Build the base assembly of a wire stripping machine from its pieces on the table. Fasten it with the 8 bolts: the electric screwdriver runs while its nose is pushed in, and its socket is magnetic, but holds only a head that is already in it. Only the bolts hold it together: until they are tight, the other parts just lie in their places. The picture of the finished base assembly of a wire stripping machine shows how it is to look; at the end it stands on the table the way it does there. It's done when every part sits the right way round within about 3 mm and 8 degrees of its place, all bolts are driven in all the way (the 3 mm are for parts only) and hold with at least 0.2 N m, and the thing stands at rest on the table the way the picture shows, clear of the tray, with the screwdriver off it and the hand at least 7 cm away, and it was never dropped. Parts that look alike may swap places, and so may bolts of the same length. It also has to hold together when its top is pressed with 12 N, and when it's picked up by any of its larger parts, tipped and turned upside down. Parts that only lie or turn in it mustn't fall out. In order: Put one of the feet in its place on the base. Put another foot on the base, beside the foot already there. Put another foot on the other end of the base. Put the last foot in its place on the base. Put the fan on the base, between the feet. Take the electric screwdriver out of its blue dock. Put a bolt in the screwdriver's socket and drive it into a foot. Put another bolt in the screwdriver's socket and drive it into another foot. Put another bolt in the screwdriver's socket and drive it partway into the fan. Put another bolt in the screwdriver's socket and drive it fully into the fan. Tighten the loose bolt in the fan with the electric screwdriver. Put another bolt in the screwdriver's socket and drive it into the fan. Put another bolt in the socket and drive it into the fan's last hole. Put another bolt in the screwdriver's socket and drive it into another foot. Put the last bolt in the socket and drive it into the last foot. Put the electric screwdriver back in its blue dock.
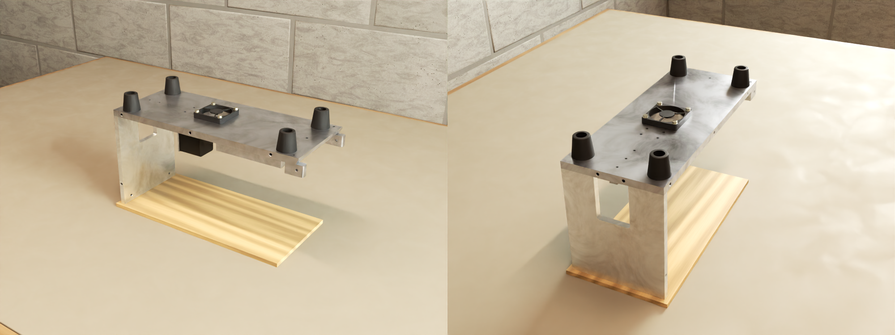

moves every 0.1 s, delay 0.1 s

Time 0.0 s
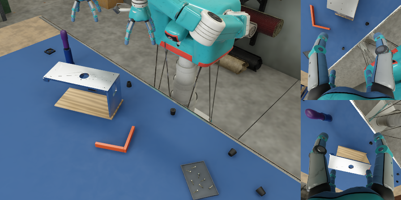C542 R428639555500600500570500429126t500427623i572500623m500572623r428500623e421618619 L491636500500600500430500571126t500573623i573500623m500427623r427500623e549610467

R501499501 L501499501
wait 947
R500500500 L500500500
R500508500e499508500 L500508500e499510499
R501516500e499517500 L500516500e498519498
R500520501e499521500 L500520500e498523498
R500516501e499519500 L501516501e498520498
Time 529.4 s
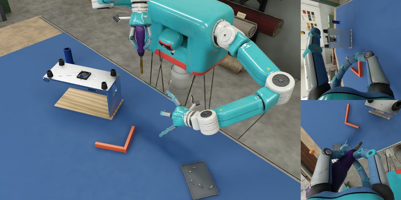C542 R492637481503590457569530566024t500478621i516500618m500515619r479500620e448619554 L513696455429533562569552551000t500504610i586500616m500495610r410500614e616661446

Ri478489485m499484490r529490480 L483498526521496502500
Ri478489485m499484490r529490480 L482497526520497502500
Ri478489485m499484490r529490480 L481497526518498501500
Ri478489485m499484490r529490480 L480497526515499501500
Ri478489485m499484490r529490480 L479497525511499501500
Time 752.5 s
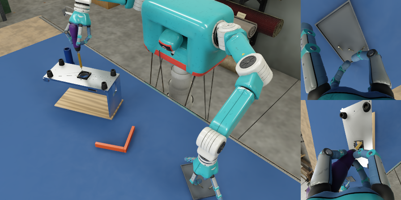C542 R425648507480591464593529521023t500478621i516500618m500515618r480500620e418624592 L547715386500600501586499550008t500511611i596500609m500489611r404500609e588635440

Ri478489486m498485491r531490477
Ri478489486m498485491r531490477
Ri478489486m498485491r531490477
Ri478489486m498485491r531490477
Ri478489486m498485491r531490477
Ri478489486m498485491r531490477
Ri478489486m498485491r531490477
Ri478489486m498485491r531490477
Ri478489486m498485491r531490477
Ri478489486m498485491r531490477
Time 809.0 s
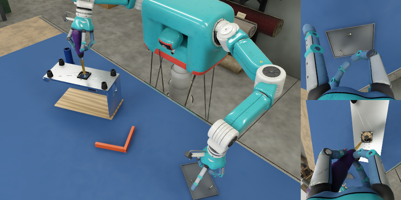C542 R431648494483592464592528529023t500478620i516500618m500515618r480500620e423625579 L553711390496600505432494573008t500511611i593500611m500490611r404500609e603648441

Ri480489488m496488494r531490478 L508509489495517497500
Ri480489488m496488494r531490478 L505507494497510498500
Ri480489488m496488494r531490478 L503504498499505499500
Ri480489487m496488493r531490477
Ri480489487m496488493r531490477
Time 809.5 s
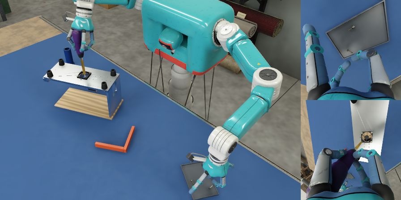C542 R431648494483592464592528529023t500478620i516500618m500515618r480500620e423625579 L555715386500600501446499584008t500511611i593500611m500490611r404500609e602650441

Ri480489487m496488493r531490477
Ri480489488m496488494r531490478
Ri480489488m496488494r531490478
Ri480489488m496488494r531490478
Ri480489487m496488493r531490477
Ri480489487m496488493r531490477
Ri480489487m496488493r531490477
Ri480489488m496488494r531490478
Ri480489488m496488494r531490478
Ri480489487m496488493r531490477
Ri480489487m496488493r531490477
Ri480489487m496488493r531490477
Ri480489488m496488494r531490478
Ri480489488m496488494r531490478
Ri480489487m496488493r531490477
Ri480489488m496488493r531490477
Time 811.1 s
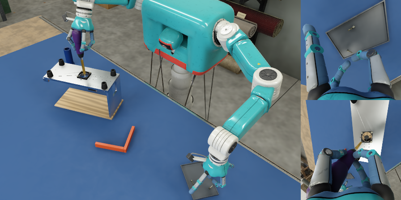C542 R431648494483592464592528529023t500478620i516500618m500515618r480500620e423625579 L555715386500600501446499584008t500511611i593500611m500490611r404500609e602650441

Ri480489487m496488493r531490477
Ri480489488m496488494r531490478
R502498501i480489488m496488494r531490478
R502499502i480489487m496488493r531490477
R502499502i480489488m496488493r531490477e499505500
R501499502i480489488m496488493r531490477
R502500501i480489487m496488493r531490477
R501500501i480489487m496488493r531490477
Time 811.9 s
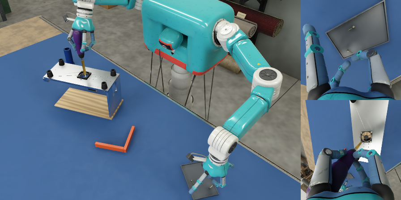C542 R431649494483592464592528529023t500478620i516500618m500515618r480500620e423627578 L555715386500600501446499584008t500511611i593500611m500490611r404500609e602650441

R501500501i480489488m496488494r531490478
R501499500i480489488m496488494r531490478
Rt500526483i480489488m496488493r531490477
R501498499i480489488m496488493r531490477
R501498499i480489487m496488493r531490477
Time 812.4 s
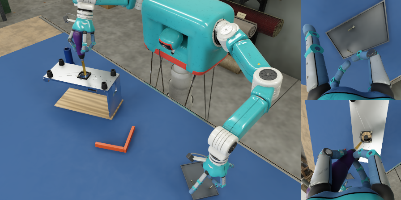C542 R432649494483592464592528529023t500478621i516500618m500515618r480500620e423627578 L555715386500600501446499584008t500511611i593500611m500490611r404500609e602650441

R502497500i480489487m496488493r531490477
Ri480489487m496488493r531490477
R502498501i480489487m496488493r531490477
R501499501i480489487m496488493r531490477
R500500502i480489487m496488493r531490477
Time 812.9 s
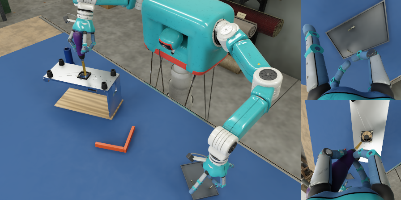C542 R432649494483592464592528529023t500478621i516500618m500515618r480500620e423627578 L555715386500600501446499584008t500511611i593500611m500490611r404500609e602650441

Ri480489488m496488494r531490477
R500502501i480489488m496488494r531490477
R501501501i480489487m496488493r531490477
Ri480489487m496488493r531490477
R501499501i480489487m496488493r531490477
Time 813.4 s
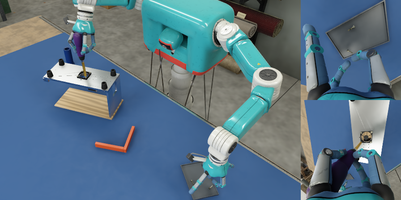C542 R432651494483592464592528529023t500478621i516500618m500515618r480500620e422628578 L555715386500600501446499584008t500511611i593500611m500490611r404500609e602650441

R501500501i480489487m496488493r531490477
Ri480489487m496488493r531490477
Ri480489487m496488493r531490477
Ri480489487m496488493r531490477
Ri480489487m496488493r531490477
Ri480489487m496488493r531490477
Ri480489487m496488493r531490477
R501499501i480489487m496488493r531490477
R501502501i480489487m496488493r531490477
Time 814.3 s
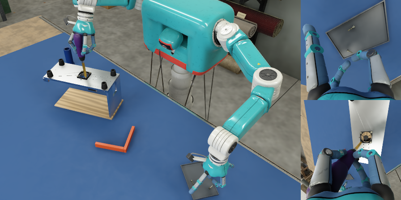C542 R432652494483592464592528529023t500478621i516500618m500515618r480500620e422628578 L555715386500600501446499584008t500511611i593500611m500490611r404500609e602650441

R501504501i480489487m496488493r531490477
R502505501500500499500i480489488m496488494r531490477
R501505501i480489488m496488494r531490477
Ri480489488m496488494r531490477 L500499500
R501504501i480489488m496488494r531490477
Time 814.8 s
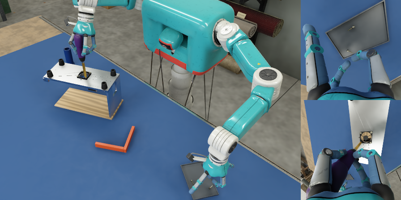C542 R432653494483591463592529528023t500478620i516500618m500515618r480500620e422629579 L555715386500600501446499584008t500511611i593500611m500490611r404500609e602650441

Ri480489488m496488494r531490477
R500504501i480489488m496488494r531490477
Ri480489488m496488494r531490477
R501504501i480489488m496488494r531490477
R502504501i480489488m496488494r531490477
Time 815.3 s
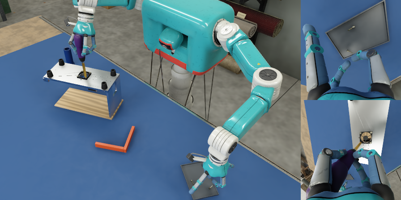C542 R432653495483591463592528528023t500478620i516500618m500515618r480500620e421629579 L555715386500600501446499584008t500511611i593500611m500490611r404500609e602650441

Ri480489488m496488494r531490477
R503504500i480489488m496488494r531490477
R502504499i480489488m496488494r531490477
Ri480489488m496488494r531490477
R501504499i480489488m496488494r531490477
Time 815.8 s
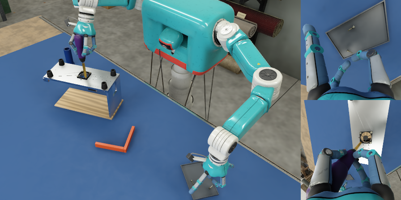C542 R432653494483591463592529528023t500478620i516500618m500515618r480500620e422629579 L555715386500600500446499584008t500511611i593500611m500490611r404500609e602650441

Ri480489488m496488494r531490477
R501504500i480489488m496488494r531490477
R501504501i480489488m496488494r531490477
Ri480489488m496488494r531490477
R501504501i480489488m496488494r531490477
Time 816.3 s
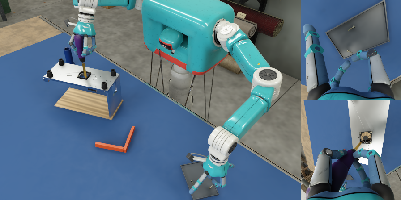C542 R432653494483591463591529528023t500478620i516500618m500515618r480500620e422630579 L555715386500600500446499584008t500511611i593500611m500490611r404500609e602650441

R501505501i480489488m496488494r531490477
Ri480489488m496488494r531490477
R501504500i480489488m496488494r531490477
R501504500i480489488m496488494r531490477
Ri480489488m496488494r531490477
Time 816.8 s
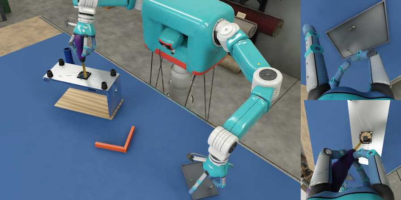C542 R432654494483591463592529528023t500478620i516500618m500515618r480500620e421630579 L555715386500600500446499584008t500511611i593500611m500490611r404500609e602650441

Ri480489488m496488494r531490477
R501505500i480489488m496488494r531490477
Ri480489488m496488494r531490477
Ri480489488m496488494r532490477
Ri480489488m496488494r532490477
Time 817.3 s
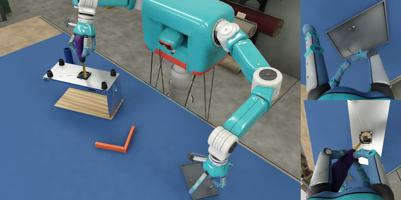C542 R432654494483591463592529528023t500478620i516500618m500515618r480500620e421630579 L555715386500600500446499584008t500511611i593500611m500490611r404500609e602650441

Ri480489488m496488494r532490477
Ri480489488m496488494r532490477
R501505500i480489488m496488494r532490477
Ri480489488m496488494r532490477
Ri480489488m496488494r532490477
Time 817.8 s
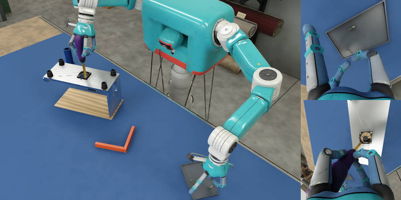C542 R432654494483591463592529528023t500478620i516500618m500515618r480500620e421630579 L555715386500600500446499584008t500511611i593500611m500490611r404500609e602650441

Ri480489488m496488494r532490477
Rt500526482i480489488m496488494r532490477
R501505501i480489488m496488494r532490477
Ri480489489m496488494r532490477
Rt500525483i481489488m496488494r532490477
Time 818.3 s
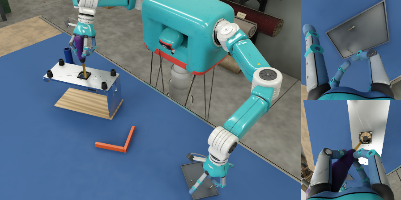C542 R432654495483591463592529528023t500478620i516500618m500515618r480500620e421630579 L555715386500600500446499584008t500511611i593500611m500490611r404500609e602650441

Ri481489488m496488494r532490477
R501505500i481489489m496488494r532490477
Rt500526483i481489489m496488494r532490477
Ri481489489m496488494r532490477
Ri481489489m496488494r532490477
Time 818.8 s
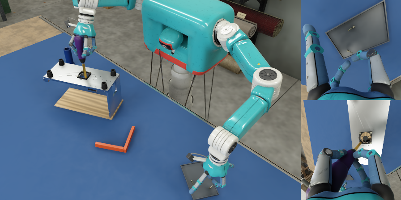C542 R432654495483591463592529528023t500478620i516500617m500515618r480500620e421630579 L555715386500600500446499584008t500511611i593500611m500490611r404500609e602650441

R501505500i481489489m496488494r532490477
Ri481489489m496488494r532490477
Ri481489489m496488494r532490477
Ri481489488m496489494r529490480
Rt500524484i481489488m496489494r530490478
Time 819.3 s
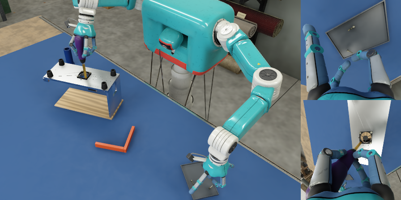C542 R432654494483591463591528529023t500478621i516500618m500514618r480500620e421630579 L555715386500600500446499584008t500511611i593500611m500490611r404500609e602650441

Ri481489488m496489494r532490476
Rt500525484i481489489m496489495r532490477
Rt500527483i481489489m496489495r532490477
Rt500526483i481489489m496489495r532490477
Ri481489489m496489495r532490477
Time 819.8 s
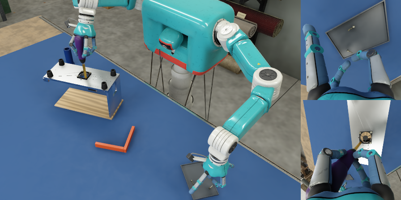C542 R432654494483591463592528528023t500477621i516500618m500514618r480500620e421630579 L555715386500600500446499584008t500511611i593500611m500490611r404500609e602650441

Rt500525484i481489489m496489495r532490477
Ri481489489m496489495r532490477
Ri481489488m496489494r531490476
Rt500526483i481489489m496489494r531490477
Ri481489489m496489494r531490477
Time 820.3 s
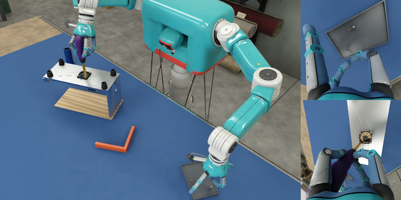C542 R432654494483591463592528528023t500477621i516500618m500514618r480500620e421630579 L555715386500600500446499584008t500511611i593500611m500490611r404500609e602650441

Ri481489489m496489494r531490477
Rt500525484i481489489m496489494r531490477
Ri481489489m496489494r531490477
Ri481489488m496489494r531490477
Rt500526483i481489489m496489494r531490477
Ri481489489m496489494r531490477
Ri481489489m496489495r531490477
Rt500525484i481489489m496489494r531490477
Ri481489489m496489494r531490477
Ri481489488m496489494r531490477
Rt500526483i481489489m496489494r531490477
Ri481489489m496489494r531490477
Ri481489488m496489494r531490477
Rt500525484i481489489m496489494r531490477
Ri481489489m496489494r531490477
Rt500526483i481489489m496489494r531490477
Ri481489489m496489494r531490477
Ri481489488m496489494r531490477
Ri481489489m496489494r531490477
Ri481489489m496489494r531490477
Ri481489489m496489494r531490477
Ri481489489m496489494r531490477
Ri481489489m496489494r531490477
Ri481489489m496489494r531490477
Ri481489489m496489494r531490477
Ri481489489m496489494r531490477
Ri481489489m496489494r531490477
Ri481489489m496489494r531490477
Ri481489488m496489494r531490477
Ri481489488m496489494r531490477
Ri481489488m496489494r531490477
Ri481489489m496489495r531490477
Ri481489489m496489495r531490477
Ri481489488m496489494r531490477
Ri481489489m496489494r531490477
Ri481489489m496489494r531490477
Ri481489489m496489494r531490477
Ri481489488m496489494r531490477
Ri481489489m496489494r531490477
Ri481489489m496489494r531490477
Ri481489489m496489494r531490477
Ri481489489m496489494r531490477
Ri481489489m496489494r531490477
Ri481489489m496489494r531490477
Ri481489489m496489494r531490477
Ri481489489m496489494r531490477
Ri481489489m496489494r531490477
Ri481489489m496489494r531490477
Ri481489489m496489494r531490477
Ri481489489m496489494r531490477
Ri481489489m496489494r531490477
Ri481489489m496489494r531490477
Ri481489489m496489494r531490477
Ri481489489m496489494r531490477
Ri481489489m496489494r531490477
Ri481489489m496489494r531490477
Ri481489489m496489494r531490477
Ri481489489m496489494r531490477
Ri481489489m496489494r531490477
Ri481489489m496489494r531490477
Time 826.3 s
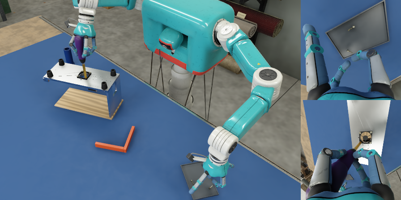C542 R432654494483591463592528528023t500477621i516500618m500514618r480500620e421630579 L555715386500600500446499584008t500511611i593500611m500490611r404500609e602650441

Ri481489489m496489494r531490477
Ri481489489m496489494r531490477
R500504501i481489489m496489494r531490477 L501501501
R500502500i481489489m496489494r531490477 L501503501
R500499500i481489489m496489494r531490477 L501507500
R500495500i481489489m496489494r531490477 L502510500
R502491500i481489489m496489494r531490477 L502512500e498502500
R506486500i481489488m496489494r531490477 L501512500
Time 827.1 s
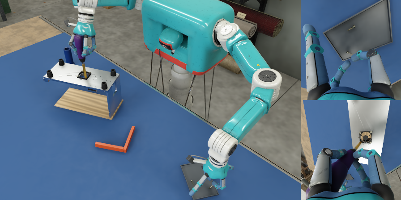C542 R432653494484592464592527529023t500477621i516500618m500514618r480500620e422629579 L556720386500600501446499584008t500511611i593500611m500490611r404500609e602651441

R516480499499498500500i480489488m496489494r531490477 L501510501
R527481497500495500500i480489488m496489494r531490477 L502510502
R536486494501493500500i480489488m496489494r531490477 L501508500
R542490493501491500500i480489488m496489494r531490477 L500506500
R546491492500489500500i480489488m496489494r531490477 L500503501
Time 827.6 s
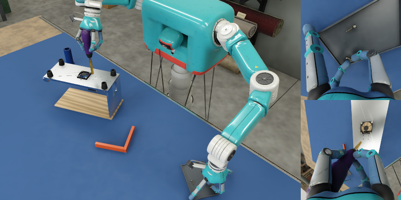C542 R445646492487592463589527536023t500477621i516500618m500514618r480500620e427624572 L556726386500600501446499584008t500511611i593500611m500490611r404500609e601654441

R547491492500488500500i480489488m496489494r531490477 L501501501
R546490491500488500500t500526482i480489488m496489494r531490477
R546490491500489500500i480489488m496489494r531490477
R546490492499489500500i480489488m496489494r531490477
R545489492499489500500i480489488m496489494r531490477 Lt500501501m500499501
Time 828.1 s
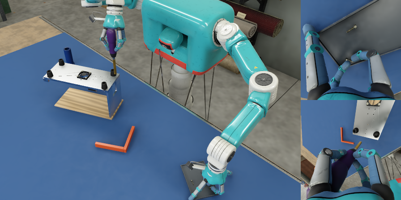C542 R470642486495592461579527555023t500477621i516500618m500514618r480500620e438620562 L556726386500600501446499584007t500510611i593500611m500490610r404500609e600654441

R542489492499490500500i480489488m496489494r531490477
R540490492499491500500i480489488m496489494r531490477
R532491494500494500500i480489488m496489494r531490477
R522493496500497500500i480489488m496489494r531490477
R512495498i480489488m496489494r531490477 L500500501
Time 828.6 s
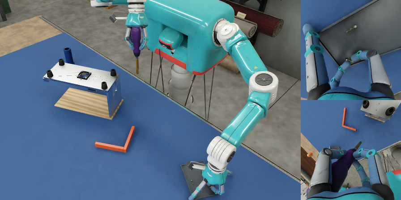C542 R491638482501592461569528566023t500477621i516500618m500514618r480500620e449616554 L556726386499600500446499584007t500510611i593500611m500490611r404500609e600654441

Ri480489488m496489494r531490477 Lm500499502
Ri480489488m496489495r531490478 Lt500502501
Ri480489488m496489495r531490478
Ri480489488m496489495r531490478
Ri480489488m496489494r531490477 Lm500498502
Ri480489487m496489494r531490477
Ri480489488m496489495r531490478 Lm500499502
Ri480489488m496489495r531490478 Lt500496501m500504501
Ri480489488m496489495r531490478
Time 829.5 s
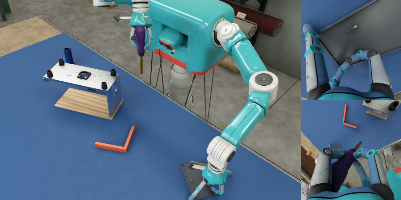C542 R493637481502592460569528567023t500477621i516500618m500514618r480500620e450616554 L556726386500600500446500584007t500510611i593500611m500491611r404500609e600654441

Ri480489487m496489494r531490477 Lt500495500m500505500
Ri480489487m496489494r531490477 Lt500495500m500505500
Ri480489488m496489495r531490478 Lt500499499m500502498
Ri480489488m496489495r531490478 Lt500498497i501500499m500505496r502500501
Ri480489488m496489495r531490478 Li499500500r503500503
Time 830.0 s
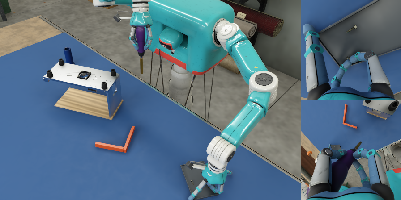C542 R493637481502592460569528567023t500477621i516500618m500514618r480500620e450616554 L556726386500600500446499584000t500506610i593500611m500495610r405500609e600654441

Ri480489487m496489494r531490477 Lt500497498i499500501m500505497r504500503
Ri480489487m496489494r531490477 Li499500501r505500504
Ri480489488m496489495r531490478 Lt500496498i499500501m500506497r505500504
Ri480489488m496489495r531490478 Lt500495498i497500502r505500504
Ri480489488m496489495r531490478 Lm500507496r506500504
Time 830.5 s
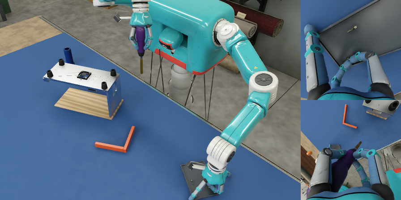C542 R493637481502592460569528567023t500477621i516500618m500514618r480500620e450616554 L556726386499600500446499584000t500506610i591500613m500495610r410500614e600654441

Ri480489488m496489494r531490478 Lt500495497i496500503r505500503
Ri480489488m496489494r531490478 L501500500i495500504r504500503
Ri480489487m496489494r531490477 L501497500m500508494r506500504
Ri480489488m496489495r531490478 L502493500t500495496m500509494
Ri480489488m496489495r531490478 L502487501t500494496m500509493r504500503
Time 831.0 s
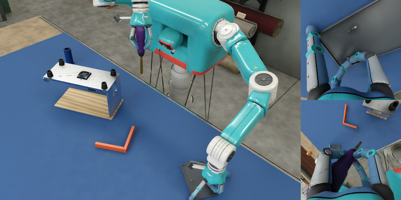C542 R492638481502592460569528567023t500477621i516500618m500514618r480500620e450616554 L556725386500600501446499584000t500505611i589500614m500495611r415500617e600654441

Ri480489488m496489495r531490478 L501481501i496500503r504500502
Ri480489488m496489494r531490478 L500480501r502500501
Ri480489488m496489494r531490478 L500483501r501500500
Ri480489488m496489494r531490478 L501489501r502500501
Ri480489488m496489494r531490478 Lr503500502
